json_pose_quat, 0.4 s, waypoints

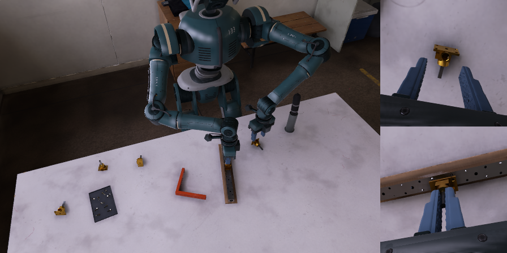R 480 -82 86, 1 0 -100, -96 27 0, 7. L 383 110 70, -9 -1 -100, -22 98 1, 46. Base. Camera 1199 -412 1123, -67 16 -72, 29 96 -5
{"right": {"position": [0.480, -0.082, 0.086], "rotation": [0.003, -0.605, 0.797, 0.000], "gripper": 0.007}, "left": {"position": [0.383, 0.110, 0.070], "rotation": [0.046, 0.112, -0.993, 0.002], "gripper": 0.046}, "base": [0.000, 0.000, 0.000]}

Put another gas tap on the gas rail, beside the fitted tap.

{"right": {"position": [0.479, -0.083, 0.081], "rotation": [0.005, -0.605, 0.796, -0.001], "gripper": 0.000}, "left": {"rotation": [0.047, 0.110, -0.993, 0.002]}}
